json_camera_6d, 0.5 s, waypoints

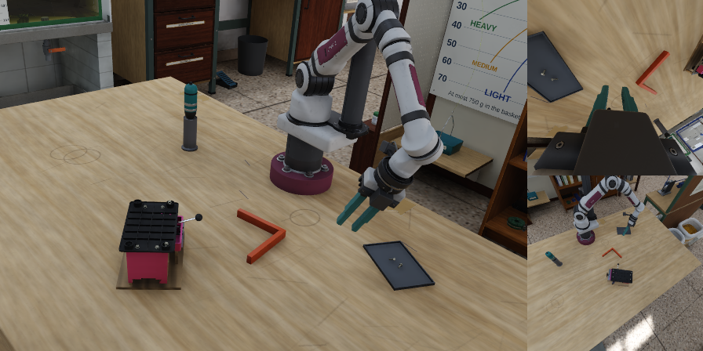R 177 96 1075, -42 62 66, -90 -41 -18, 24. Camera 699, 9 -87 -49
{"arm": {"position": [0.177, 0.096, 1.075], "rotation": [-0.156, 0.671, -0.725, -0.896, -0.405, -0.182], "gripper": 0.024}}

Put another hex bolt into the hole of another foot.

{"arm": {"position": [0.288, 0.160, 1.104], "rotation": [-0.553, 0.373, -0.745, -0.827, -0.359, 0.434], "gripper": 0.024}}
